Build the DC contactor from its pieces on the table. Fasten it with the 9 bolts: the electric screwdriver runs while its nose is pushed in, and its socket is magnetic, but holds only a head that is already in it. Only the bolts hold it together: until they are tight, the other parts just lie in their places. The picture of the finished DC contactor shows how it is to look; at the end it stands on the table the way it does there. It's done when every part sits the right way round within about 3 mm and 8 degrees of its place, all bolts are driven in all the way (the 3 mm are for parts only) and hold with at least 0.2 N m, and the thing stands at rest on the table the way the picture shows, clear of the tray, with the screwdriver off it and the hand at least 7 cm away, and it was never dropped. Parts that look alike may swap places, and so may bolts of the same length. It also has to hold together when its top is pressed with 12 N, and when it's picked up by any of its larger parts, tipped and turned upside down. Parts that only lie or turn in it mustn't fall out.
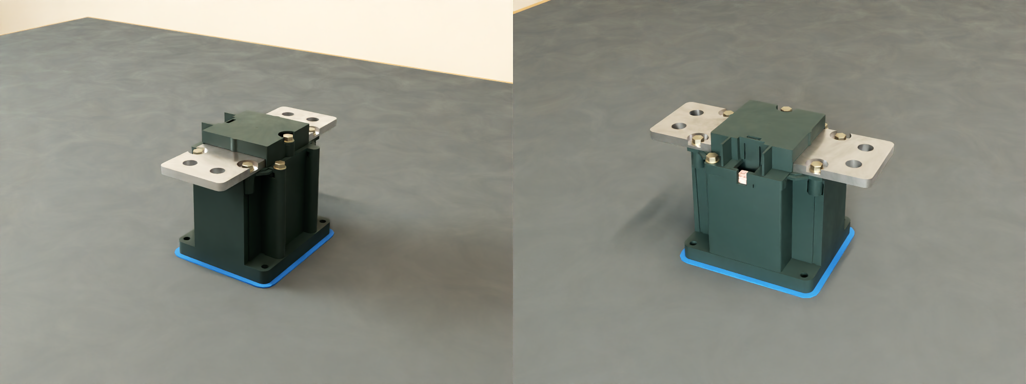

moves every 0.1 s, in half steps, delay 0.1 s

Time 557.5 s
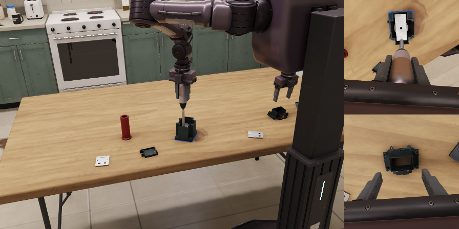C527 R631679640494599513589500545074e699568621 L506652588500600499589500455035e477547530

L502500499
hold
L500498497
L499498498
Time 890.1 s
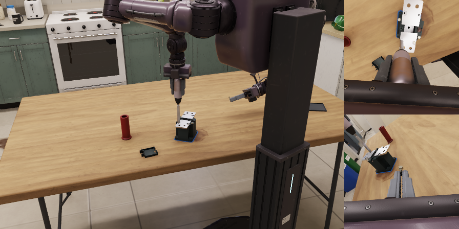C527 R563675634405526484494535593003e654581635 L501646589500600501596500471034e453546541

R433492474543488526500
R445496480530492518500
R455498485518496512500
R470498489509498506500
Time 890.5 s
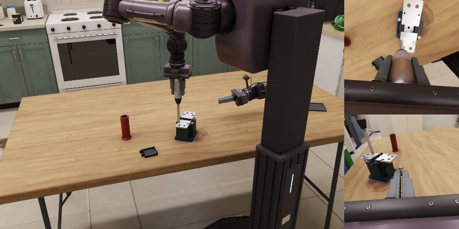C527 R549674629403513482482504598003e644591635 L501646588500600501596500471034e453546542

R483498493
L502504496
R498500497500500500500
hold
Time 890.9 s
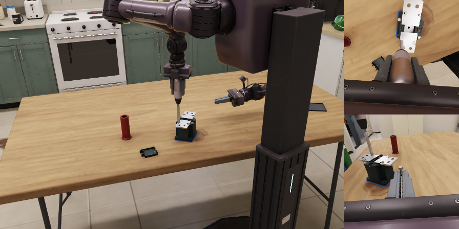C527 R546674628402512482482502598003e642593635 L501646588500600501596500471034e453546541

hold
hold
hold
hold
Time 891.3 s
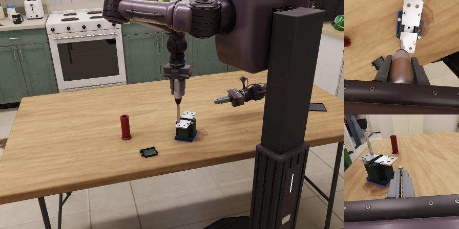C527 R545674628402512481482502598003e641594635 L501646588500600501596500471034e453546541

L500504497
hold
hold
hold
